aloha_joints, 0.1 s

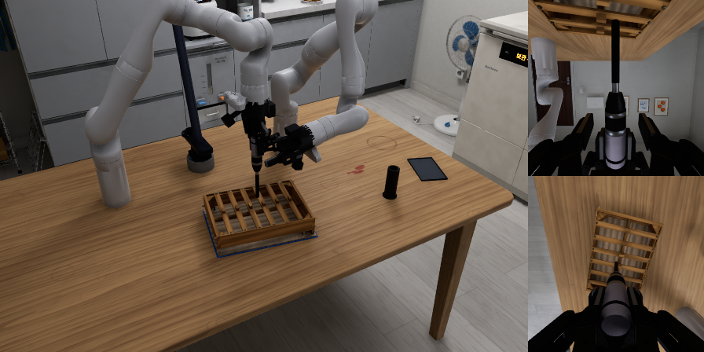R joints 78 36 63 76 -32 86 -108, 421 20 291, 1 1 -100, -100 0 -1, 31. L joints -13 42 -13 123 -82 73 -17, 421 47 248, 0 -99 -17, 100 0 0, 63. Camera 1466 -515 955, -74 39 -55, 48 88 -1
[-0.224, 0.736, -0.228, 2.147, -1.427, 1.276, -0.290, 0.73, 1.359, 0.629, 1.095, 1.322, -0.553, 1.499, -1.885, 0.37]

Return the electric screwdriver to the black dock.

[-0.189, 0.744, -0.244, 2.152, -1.476, 1.248, -0.272, 0.73, 1.359, 0.628, 1.095, 1.321, -0.552, 1.500, -1.886, 0.25]
